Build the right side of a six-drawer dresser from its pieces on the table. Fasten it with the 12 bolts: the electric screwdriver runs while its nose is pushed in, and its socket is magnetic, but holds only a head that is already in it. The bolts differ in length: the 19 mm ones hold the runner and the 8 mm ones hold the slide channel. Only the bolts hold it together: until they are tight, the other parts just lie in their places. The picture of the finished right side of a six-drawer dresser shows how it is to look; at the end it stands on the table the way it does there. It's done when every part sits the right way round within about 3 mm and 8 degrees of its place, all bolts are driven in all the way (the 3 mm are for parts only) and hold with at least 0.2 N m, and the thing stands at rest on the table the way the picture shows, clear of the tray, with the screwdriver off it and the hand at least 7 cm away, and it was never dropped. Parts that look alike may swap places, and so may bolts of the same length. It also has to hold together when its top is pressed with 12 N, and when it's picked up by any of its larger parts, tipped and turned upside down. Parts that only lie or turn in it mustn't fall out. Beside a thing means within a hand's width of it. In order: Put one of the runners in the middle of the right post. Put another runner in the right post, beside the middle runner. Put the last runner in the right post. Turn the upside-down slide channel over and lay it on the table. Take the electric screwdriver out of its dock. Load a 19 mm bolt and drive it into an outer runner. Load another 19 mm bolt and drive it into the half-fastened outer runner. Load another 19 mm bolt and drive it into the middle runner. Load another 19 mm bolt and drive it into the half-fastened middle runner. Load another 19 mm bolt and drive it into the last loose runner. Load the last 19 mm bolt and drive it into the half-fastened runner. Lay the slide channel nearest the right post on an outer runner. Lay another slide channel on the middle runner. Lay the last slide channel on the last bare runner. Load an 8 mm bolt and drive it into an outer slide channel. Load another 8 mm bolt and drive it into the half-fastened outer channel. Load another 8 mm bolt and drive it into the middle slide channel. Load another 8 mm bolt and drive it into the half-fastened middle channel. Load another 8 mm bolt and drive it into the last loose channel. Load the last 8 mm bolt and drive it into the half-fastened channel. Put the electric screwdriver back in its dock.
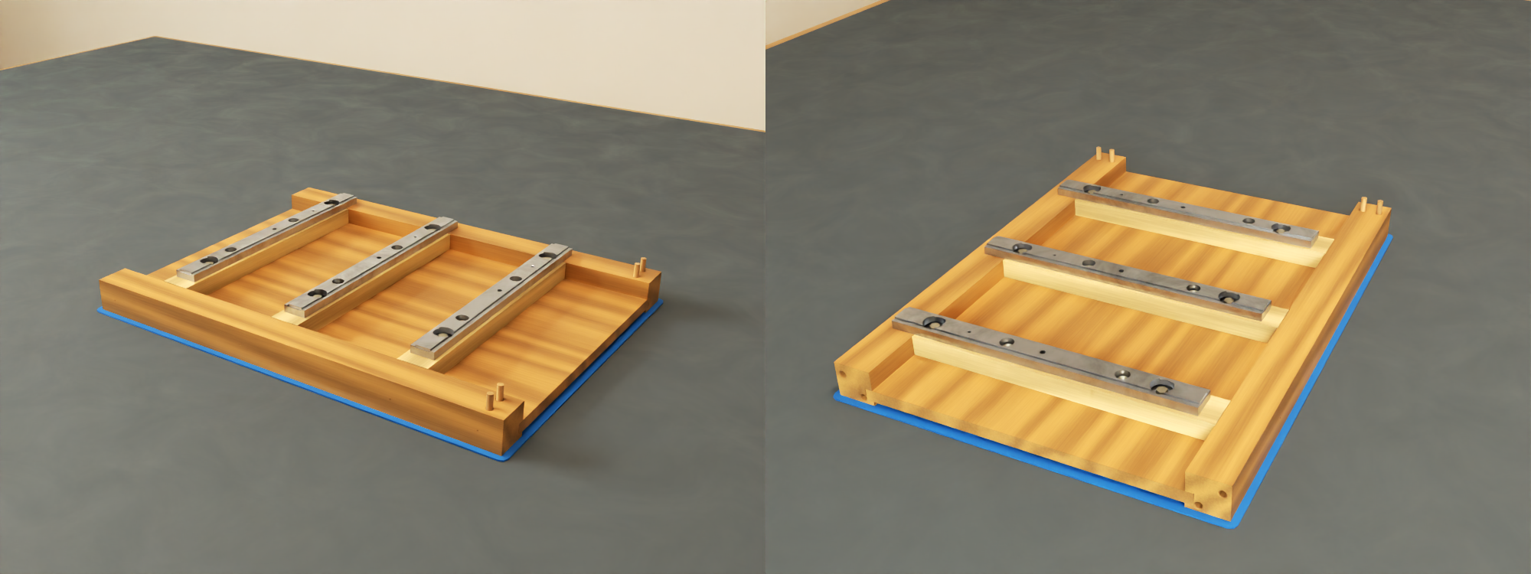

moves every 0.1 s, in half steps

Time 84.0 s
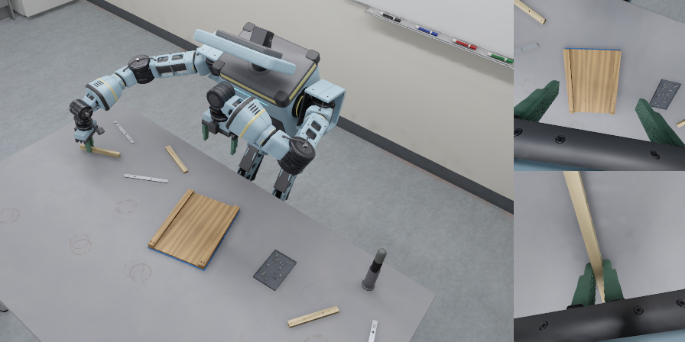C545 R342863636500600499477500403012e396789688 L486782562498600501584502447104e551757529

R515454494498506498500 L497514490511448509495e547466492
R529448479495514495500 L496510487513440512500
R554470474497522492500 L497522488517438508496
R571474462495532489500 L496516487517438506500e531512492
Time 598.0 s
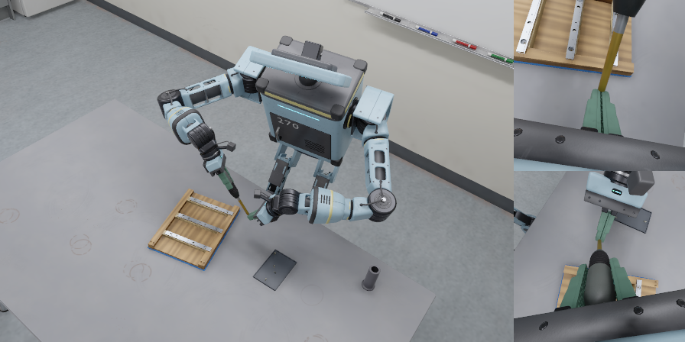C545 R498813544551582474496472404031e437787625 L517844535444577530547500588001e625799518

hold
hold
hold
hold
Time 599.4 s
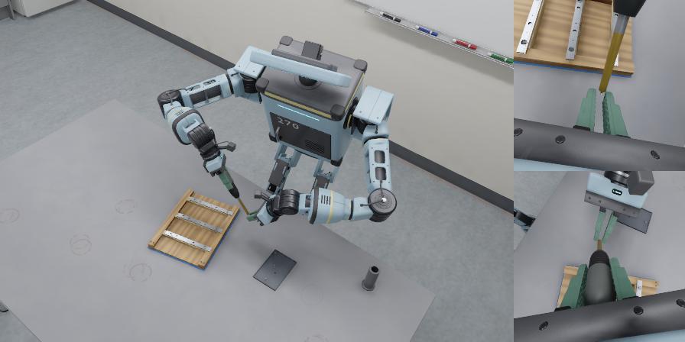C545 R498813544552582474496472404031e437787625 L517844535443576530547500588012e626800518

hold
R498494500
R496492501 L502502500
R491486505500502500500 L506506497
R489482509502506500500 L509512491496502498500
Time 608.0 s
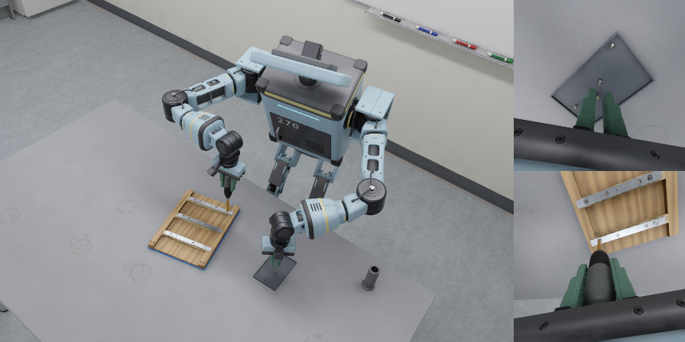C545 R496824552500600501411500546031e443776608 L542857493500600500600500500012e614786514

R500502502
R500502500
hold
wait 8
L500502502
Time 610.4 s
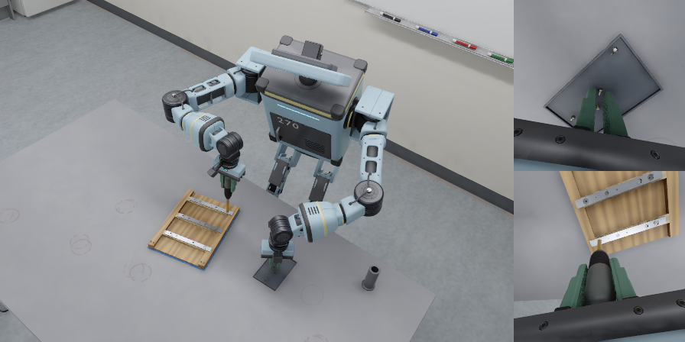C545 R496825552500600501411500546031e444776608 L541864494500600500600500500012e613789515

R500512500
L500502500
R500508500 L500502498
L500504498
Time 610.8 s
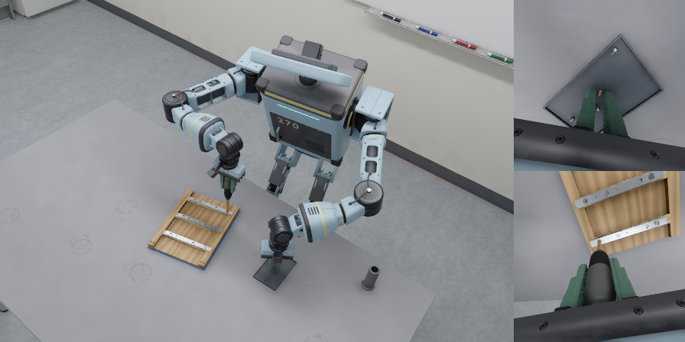C545 R496826552500600501411500546031e444777608 L541864494500600500600500500012e613789515

R500508500 L500504500
L500506500
R500508500
hold
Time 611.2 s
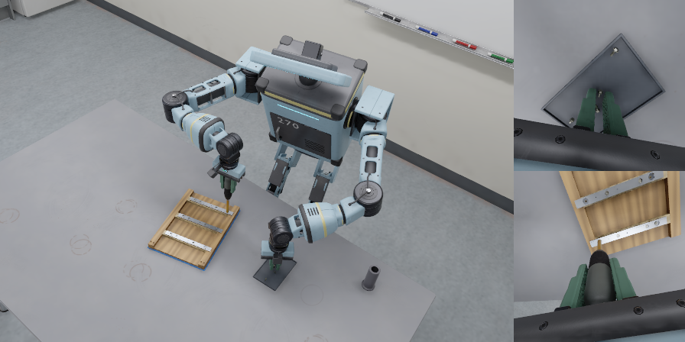C545 R496826552500600501411500546031e444777608 L541865494500600500600500500012e613790515

R500508500
hold
R500508500
hold
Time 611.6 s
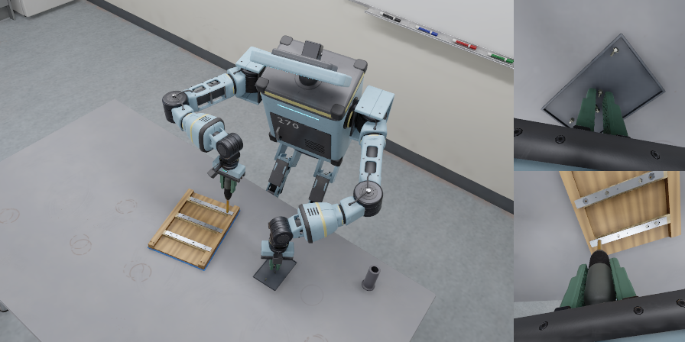C545 R496826552500600501411500546031e444777608 L541865494500600500600500500012e613790515

hold
R500508500
hold
hold
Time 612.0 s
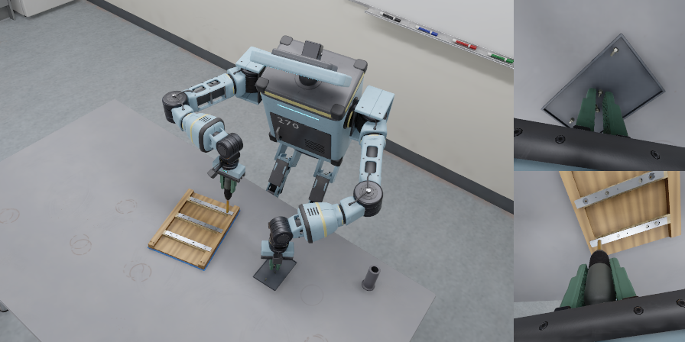C545 R496826552500600501411500546031e444777608 L541865494500600500600500500012e613790515

R500508500
hold
hold
R500508500
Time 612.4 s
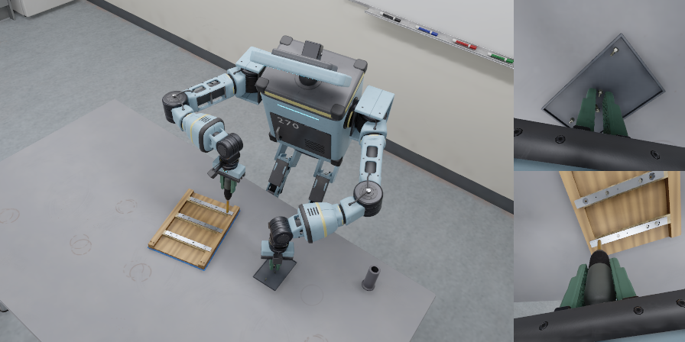C545 R496826552500600501411500546031e444777608 L541865494500600500600500500012e613790515

hold
R500510500
hold
hold
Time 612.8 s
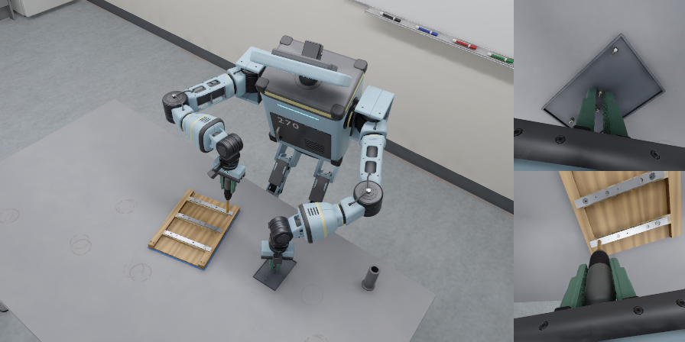C545 R496827552500600501411500546029e444777608 L541865494500600500600500500012e613790515

hold
R498508500
hold
hold
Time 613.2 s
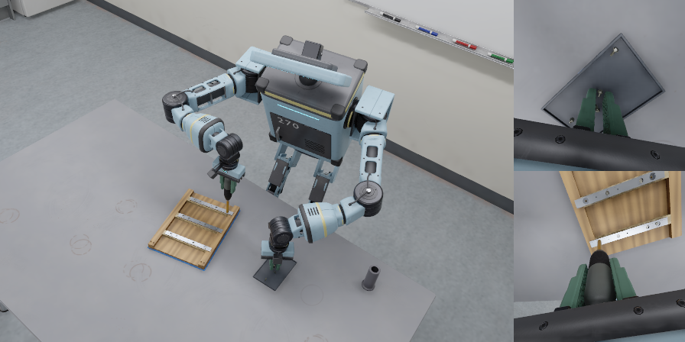C545 R496827552500600501411500546031e443777609 L541865494500600500600500500012e613790515

hold
R500508500
R500504500
R500500500
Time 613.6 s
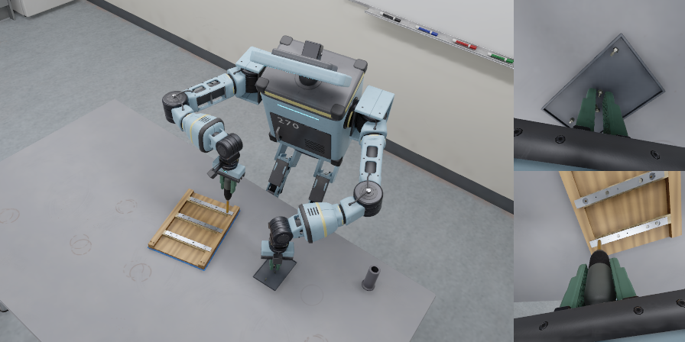C545 R496827552500600501411500546031e443777609 L541865494500600500600500500012e613790515

R500500500
hold
hold
hold
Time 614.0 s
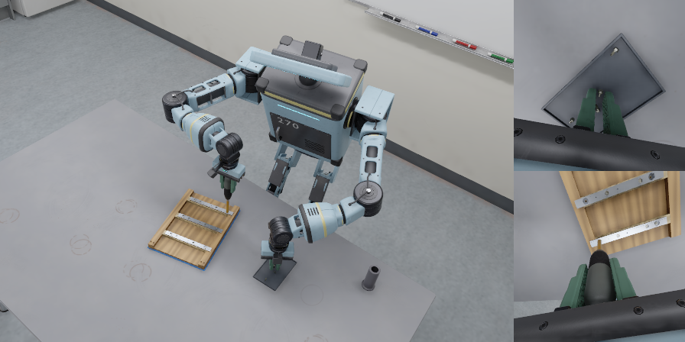C545 R496826552500600501411500546031e443777609 L541865494500600500600500500012e613790515

hold
hold
hold
hold
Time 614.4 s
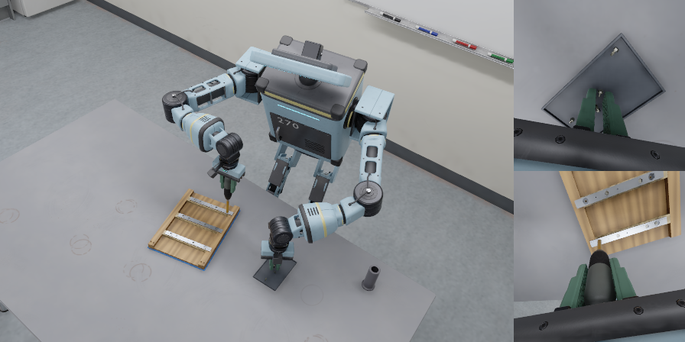C545 R496826552500600501411500546031e443777609 L541865494500600500600500500012e613790515

hold
hold
hold
hold
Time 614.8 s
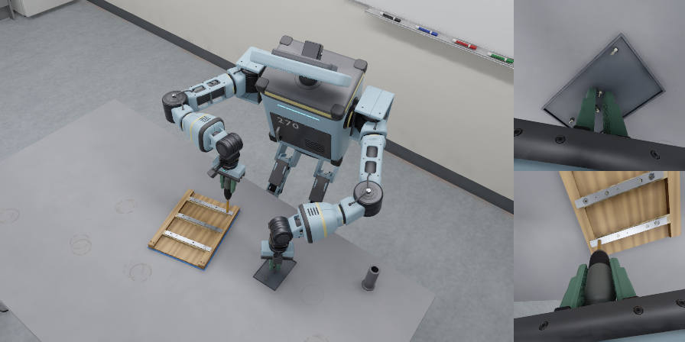C545 R496826552500600501411500546031e443777609 L541865494500600500600500500012e613790515

hold
hold
L500502500500500500495
hold
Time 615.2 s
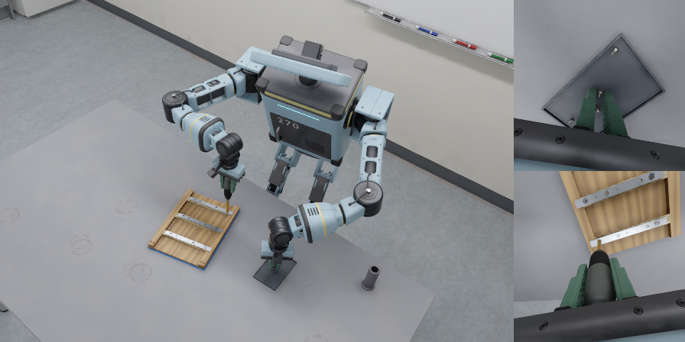C545 R496826552500600501411500546031e443777609 L541865494500600500600500500012e613790515

hold
hold
hold
hold
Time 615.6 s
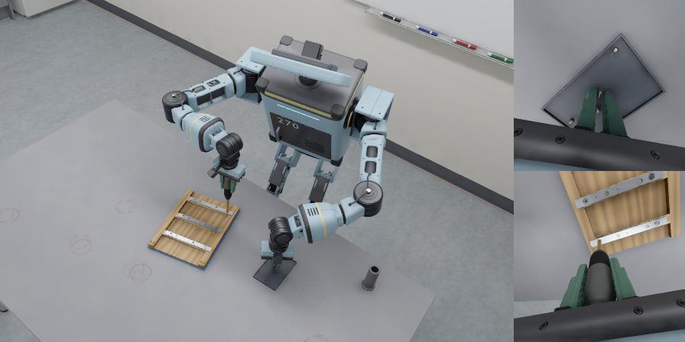C545 R496826552500600501411500546031e443777609 L541865494500600500600500500007e613790515

hold
L500500500500500500497
hold
hold
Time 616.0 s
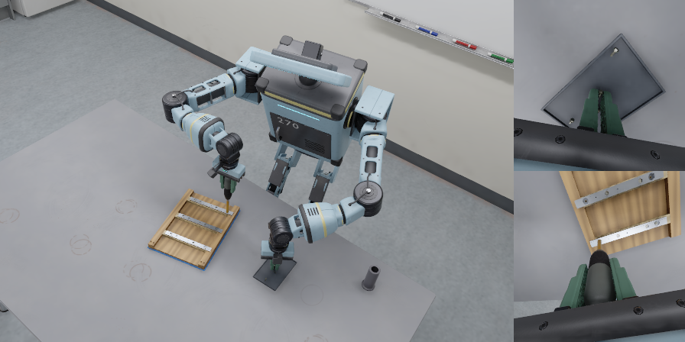C545 R496826552500600501411500546031e443777609 L541865494500600500600500500006e613790515

L500498500
L500494500
R500502500 L500492500
R500496500 L500490504
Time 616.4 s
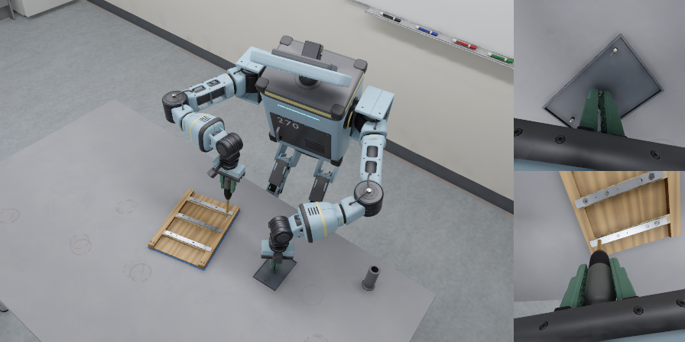C545 R496826552500600501411500546031e443777609 L541864494500600500600500500006e613789515

R500486500 L497492508
R500466500 L497500506
R500450498498500498500 L499508506
R500448496495500491500 L500510504
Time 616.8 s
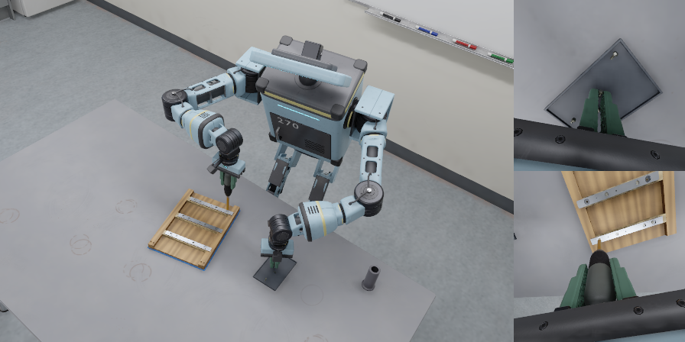C545 R496820552501600500411501546031e443774608 L541864495500600500600500500006e613789515

R497450496492500485500 L500508502
R493456493487500474500 L500506500
R493460491482500466500 L500504500500500500504
R493466489479500461500
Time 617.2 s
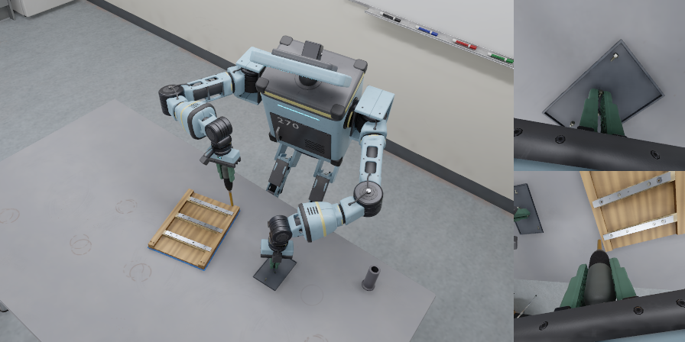C545 R495810551520598490413522545031e439774616 L541865495499600500600501500010e613790516

R494472487479500459500e475518557 L500500500
R496478487481500461500 L500498496500496500500
R495482489484502468500 L501498492500492500500
R497488492489502478500 L501500494500494500500
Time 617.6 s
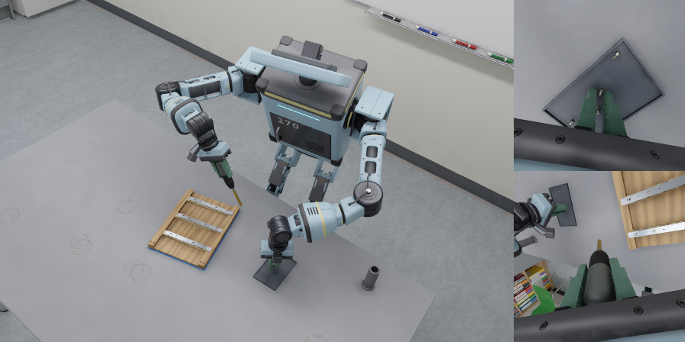C545 R493805548546586477424552540031e435779627 L541865494499600500600501503010e613790515

R501494494492500487500 L500502498
hold
R500498500 L500504500
hold
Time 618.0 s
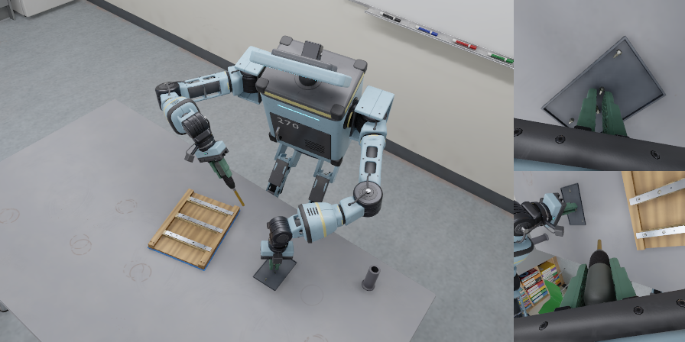C545 R493804547551582473427557538031e434780629 L541865494499600500600501504010e613790516

R500498500500500498500
hold
hold
hold
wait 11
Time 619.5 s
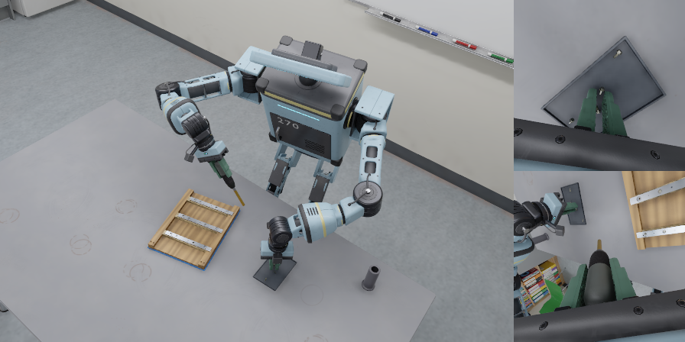C545 R493804547551582474428558538031e434780629 L541865494500600500600500504010e613790516

L502502500500500500490
hold
hold
hold
L498498500
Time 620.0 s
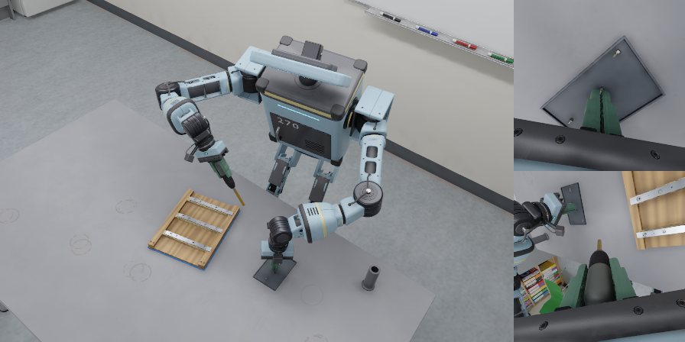C545 R493804547551582474428558538031e434780629 L541865494500600500600500504002e613790515

L498490500
L500476502500498500500
L497462506502496502500
L490454515505488507500
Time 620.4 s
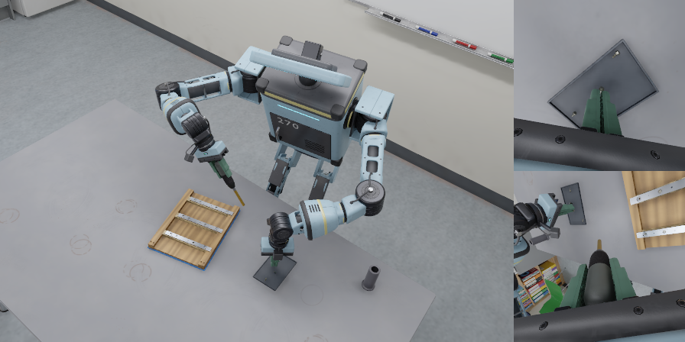C545 R493804547551582474428558538031e434780629 L540859495498600501600502507002e614788515

L482458532508476513500
L472468551514464520500
L462476562521454525500
L457480569527450526500
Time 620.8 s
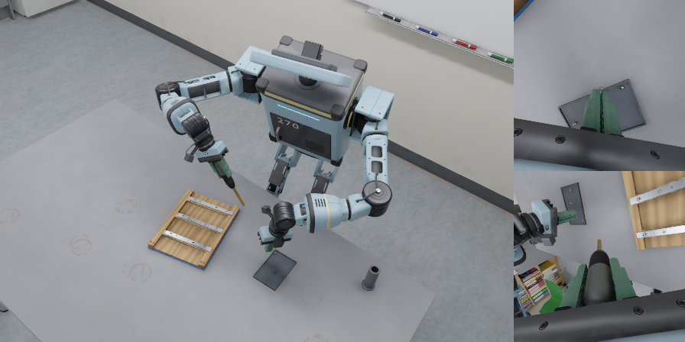C545 R493804547551582474428558538031e434780629 L535853505484598509594513532002e619788514

L457480571529450526500
R500500500 L457480571531450524500
R504506499 L459478572536450523500
R507512495 L459478570538452521500
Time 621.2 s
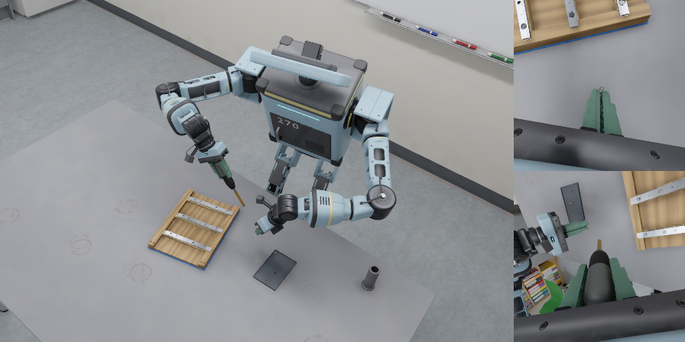C545 R494805547551582474428558538031e434781629 L524848523458588522568514572002e624794516

R509518493 L462480566538458519500e513524508
R507520493 L467482558535464514500
R505516493 L477486541527474509500
R505510495 L485490524517486506500
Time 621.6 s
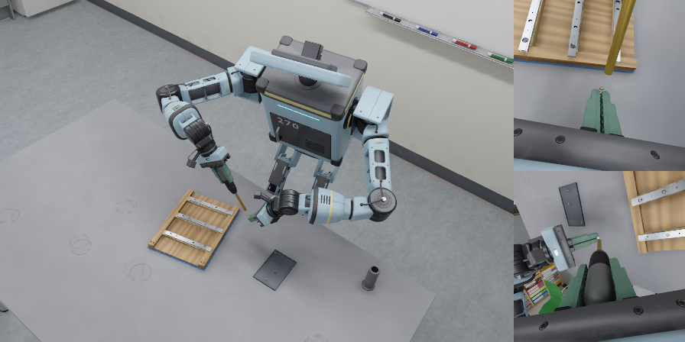C545 R495809545551582474428558538031e435783627 L518844533445578529549502587002e625799517

L493496509508494503500
R500500500
hold
hold
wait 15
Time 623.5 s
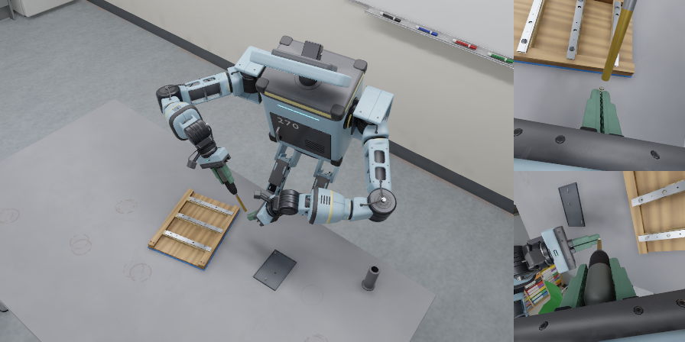C545 R496809545551582474428558538031e435783627 L517844534443577530547500589002e626799518

R504504499
R509512495
R509512495
R504506497
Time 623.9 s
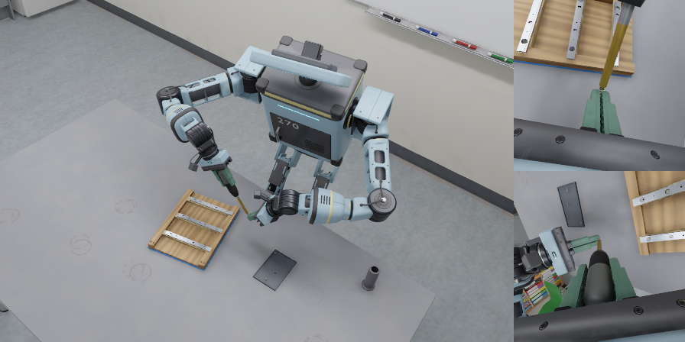C545 R497812544551582474428558538031e436784626 L517844534443577530547500589002e626799518

hold
R500500500
R500500500
R502500500
R502500500
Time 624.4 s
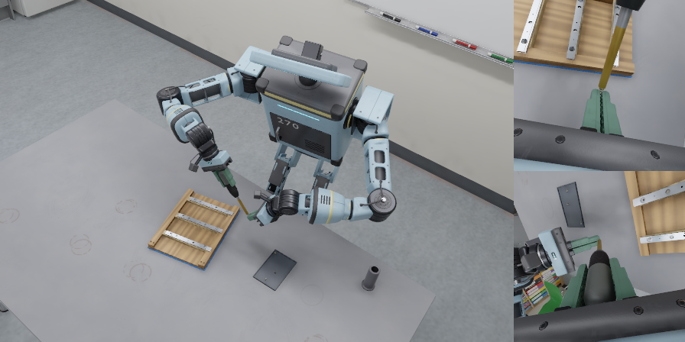C545 R497812544551582474428558538031e436784626 L517844534443577530547500589002e626799518

R502500500
R500500498496496501500
R500502496494488503500
R502500496489482507500
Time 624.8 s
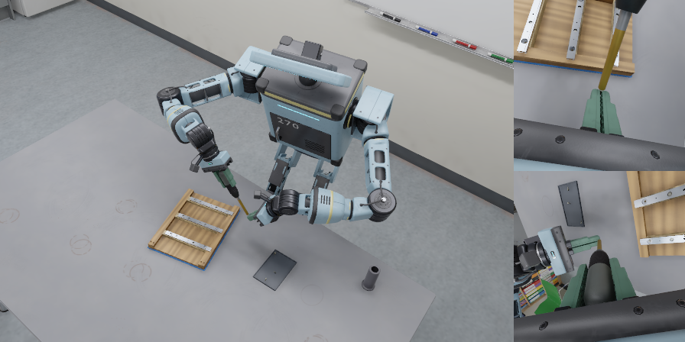C545 R498813544551582474425557534031e436784625 L517844534443577530546500589002e626799518

R504498499483476508500 L500498502
R504498500479470509500
R504500502477464509500 L500498502
R502502502474460511500
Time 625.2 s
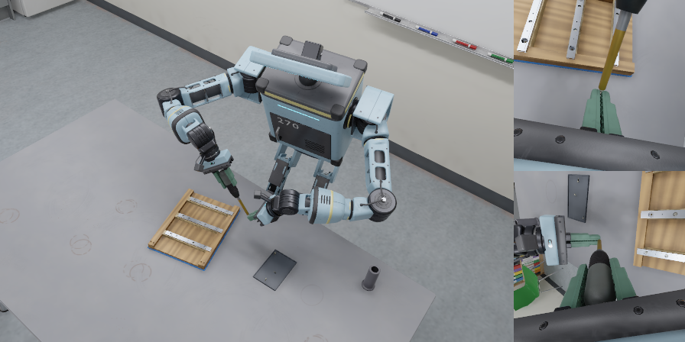C545 R498812544551582474416554508031e436785625 L518844534444577530546500589002e626799518

R500502504472458513500
R498502502472456513500 L498498502500500502500
R498502498470452514500
R500500496470450516500
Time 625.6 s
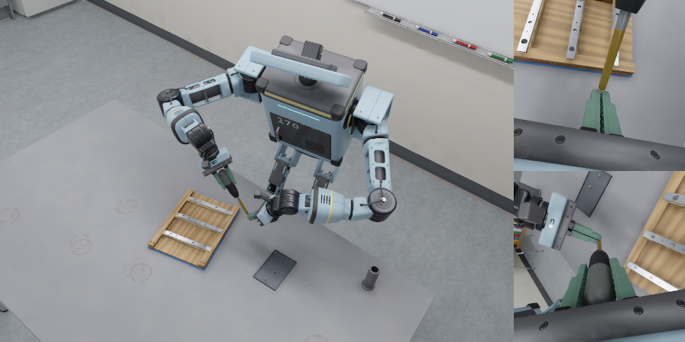C545 R498813544552581474416543467031e436787626 L517844534443577530546500589002e626799518

R503500494468450518500
R502498496468450518500e500498496
R502496498466450516500
R504498500464448516500
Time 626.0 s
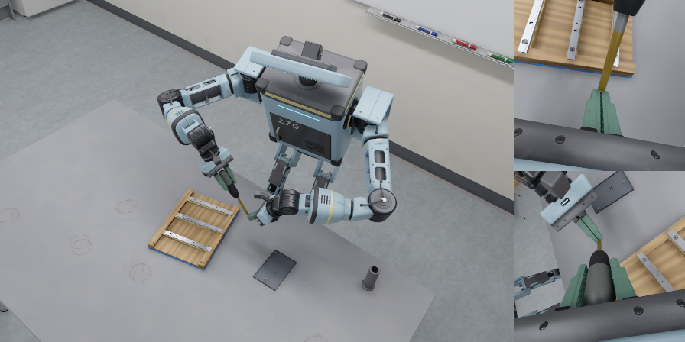C545 R498813544551582475432520429031e437787625 L517844534443577530546500589001e626800518

R504500502464446518500
R502500502464446518500
R500500500466444516500
R500500500466444518500
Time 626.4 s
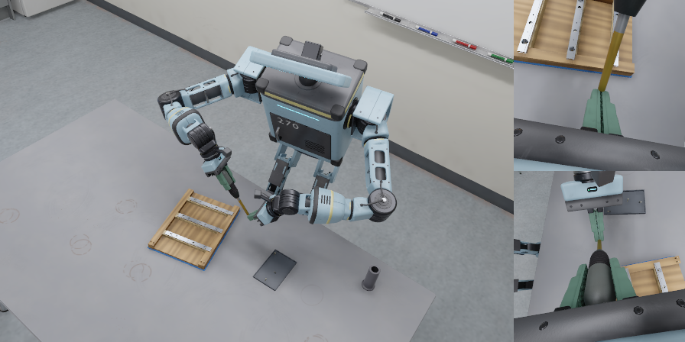C545 R498813544551582474467491406031e437788625 L517844534443577530546500589001e626800518

R502500498466446518500
R500498500474462511500
R500498500489484505500
hold
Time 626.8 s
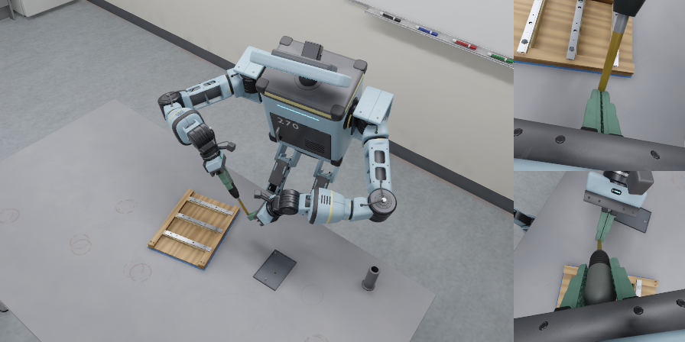C545 R498813544551582474496472404031e437789625 L517844534443577530547500589001e626800518

hold
hold
hold
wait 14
L500500500500500500514
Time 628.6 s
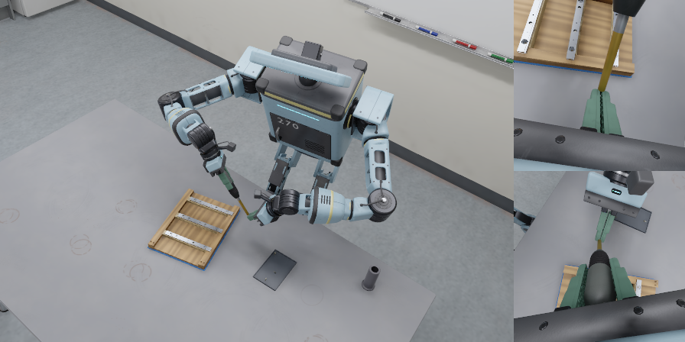C545 R498813544551582474496472404031e437789625 L517844534443577530546500589002e626800518

L500500500500500500511
hold
hold
L500502500
R498494502 L502504500
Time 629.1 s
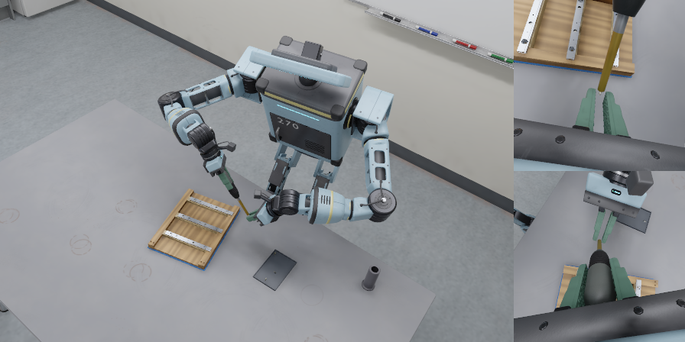C545 R498813544551582474496472404031e437789625 L517844534443577530546500589013e626800518

R494488503 L504506499
R489482505502504498500 L507508495502498498500
R485480504508510499500 L509512491505492495500
R484486498518524500500e497476492 L512514483512478485500
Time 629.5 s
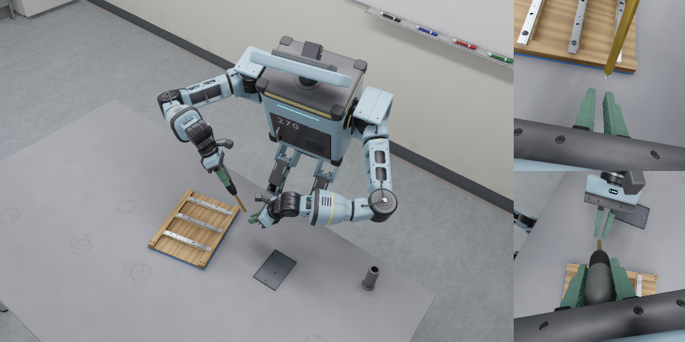C545 R496809545550583475490477403031e437787625 L519846533444578529542496591013e627800518

R487492490528540499500 L515514474519464476500
R488498486536556500500 L519512464524452469500
R486502482540566503500 L521510458526442465500
R486506480540568505500 L521512458525436463500
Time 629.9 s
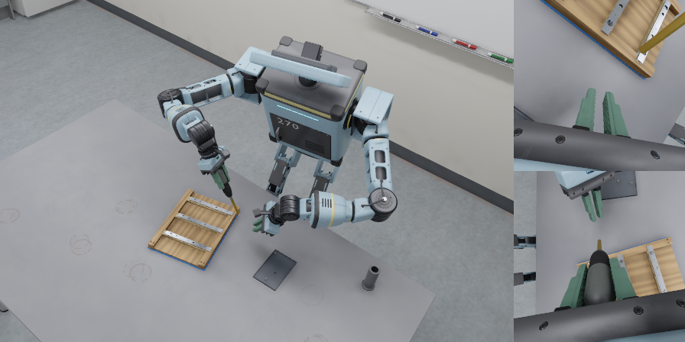C545 R493810541538590480449503414031e438782620 L523849525453585525501472596013e626798517

R488508480538570505500 L521514458523434464500
R488508480535572506500 L522512456522434466500
R490508481531574508500 L522510456520432466500e487480494
R490510481529576510500 L521510458518430468500
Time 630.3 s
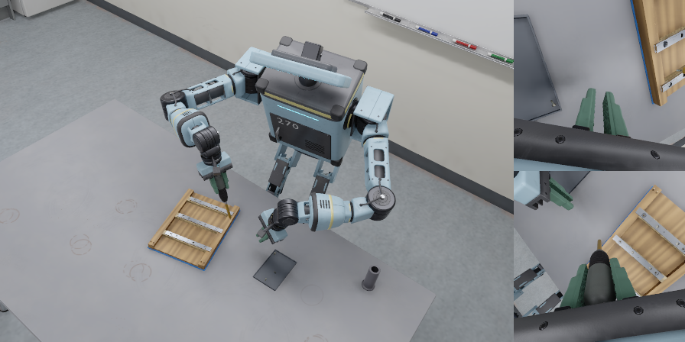C545 R490812537524596488411516457031e442778611 L528851515466592518446465577013e623795516

R488512482527576511500 L521512458514430469500
R488512480523576513500 L523512459512428469500
R490512481518576514500 L521510458510426471500
R490514483516572514500 L521510458507426475500
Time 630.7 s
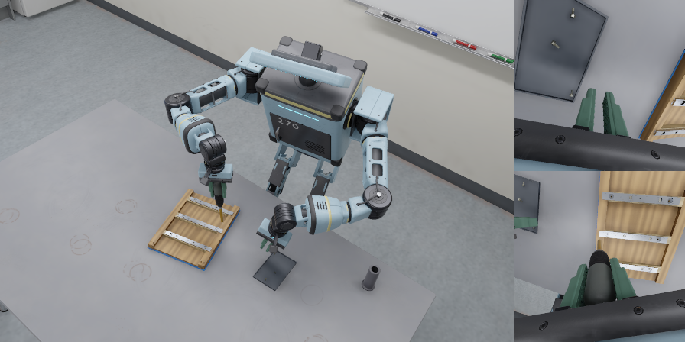C545 R488815533509600496402509515031e447775603 L532854506479597511408476532013e620793515

R490512485512564514500 L521510458505426474500
R494508487509548511500 L522510456501426476500
R497506492505530507500 L521510458499428478500
R500500498502514502500 L521508460496430479500
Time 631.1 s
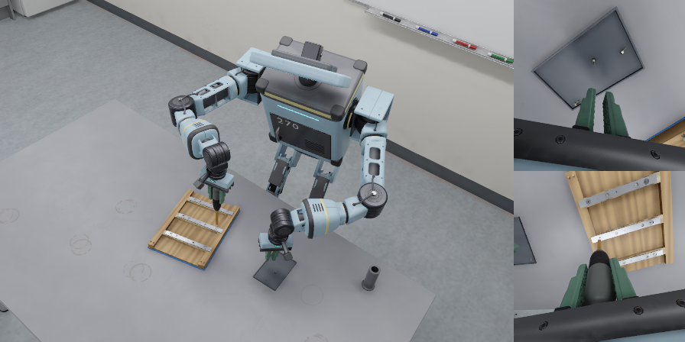C545 R487817530501600500411501546031e451774598 L537856497492600504403494477013e616792515

R500498500 L519508464496436483500
L513506475496454487500
R500500500500500500500 L510504485497472492500
L505502493498486498500
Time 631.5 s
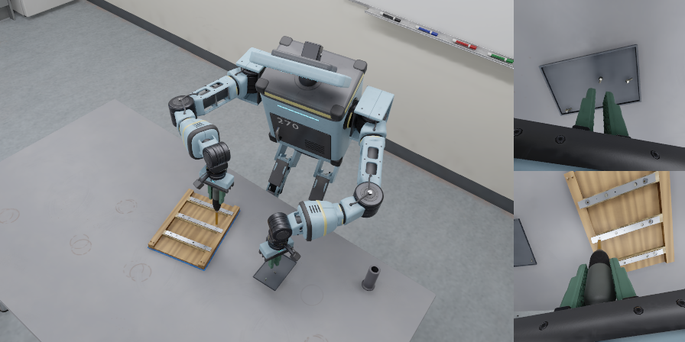C545 R486817530501600500411501546031e451774598 L540857492500600501415500448013e613791516

hold
hold
hold
hold
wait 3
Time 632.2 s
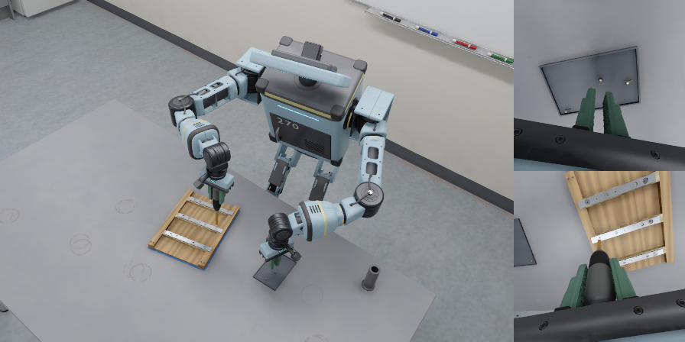C545 R486817530501600500411501546031e451774598 L540857492500600500415500448013e613791516

hold
hold
hold
hold
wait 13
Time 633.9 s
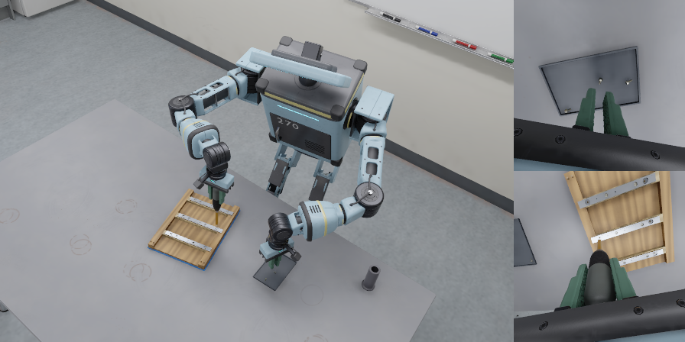C545 R486817530501600500411501546031e451774598 L540857492500600500415500448013e613791516

hold
hold
hold
hold
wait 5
